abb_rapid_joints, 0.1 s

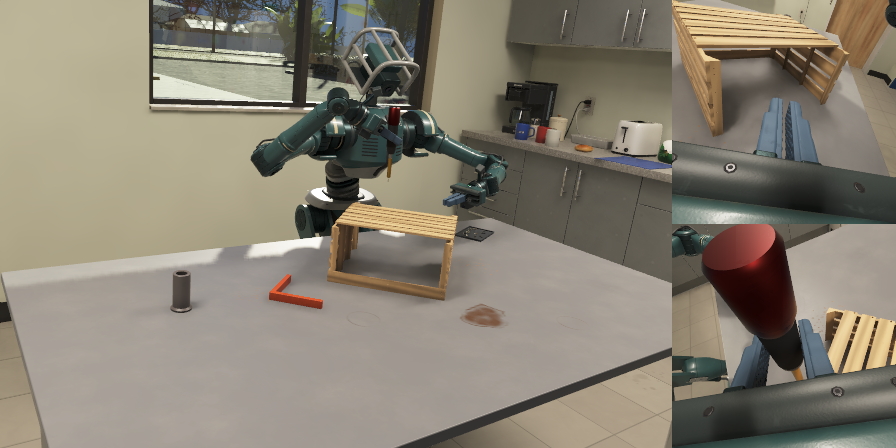R joints 65 61 -27 102 -57 81 -32, 445 -214 355, 21 85 -48, 97 -24 0, 29. L joints 63 47 -75 103 -38 30 -74, 471 10 158, 13 -98 -18, -99 -13 0, 6. Torso joints 293. Base. Camera 1801 -1319 589, -79 54 -28, 54 84 8
T_ROB_R: MoveAbsJ [64.7,60.8,-26.9,102.2,-57.4,81.4,-31.7], vmax, fine, tool0;
T_ROB_R: g_MoveTo 29.3;
T_ROB_L: MoveAbsJ [62.8,47.2,-75.1,103.2,-37.8,30.0,-73.9], vmax, fine, tool0;
T_ROB_L: g_MoveTo 5.5;
Set_torso [292.6];
Set_base [0.0,0.0,0.0];

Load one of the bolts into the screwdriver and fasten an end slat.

T_ROB_R: MoveAbsJ [61.1,63.4,-24.3,96.3,-51.8,88.2,-41.2], vmax, fine, tool0;
T_ROB_R: g_MoveTo 0.1;
T_ROB_L: g_MoveTo 7.7;
Set_base [0.0,-0.1,0.0];
